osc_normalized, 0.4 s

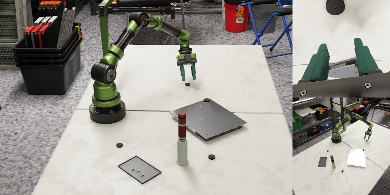R 371 288 58, 15 -52 -84, 96 28 0, 44. Camera 422 -1718 1019, -12 87 -47, 99 11 -4

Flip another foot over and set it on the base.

[-0.038, 0.157, 0.001, -0.365, -0.139, 0.182, 0.06]
